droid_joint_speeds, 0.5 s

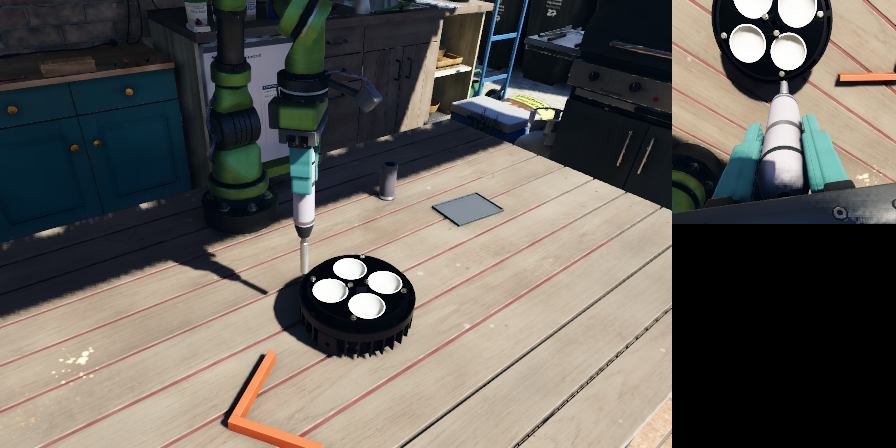R joints -3 4 -12 99 -27 92 97, 352 -57 266, 0 0 -100, 71 -71 0, 32. Camera 861 -393 590, -66 51 -55, 59 80 4

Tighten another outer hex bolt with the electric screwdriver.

[-0.02, 0.03, 0.01, -0.01, 0.01, -0.02, 0.04, 1.00]
